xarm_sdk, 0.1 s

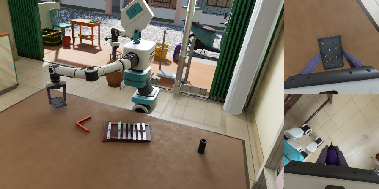R 351 -197 1002, 0 -1 -100, 63 -78 0, 31. L 513 488 832, 0 0 -100, -62 -78 0, 96. Base. Camera -449 1717 1703, 22 -86 -46, -95 -29 9
right.set_servo_cartesian([350.9, -197.4, 1002.2, 179.8, 0.2, 39.1])
right.set_gripper_position(204)
left.set_servo_cartesian([513.4, 488.1, 832.3, 179.9, 0.2, -38.5])
left.set_gripper_position(636)
base.move(0.0, 0.0, 0.0)

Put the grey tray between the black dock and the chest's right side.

right.set_servo_cartesian([350.0, -189.4, 1000.7, 179.8, 0.2, 36.5])
right.set_gripper_position(138)
left.set_servo_cartesian([507.6, 459.5, 846.2, 179.9, 0.2, -46.3])
left.set_gripper_position(570)
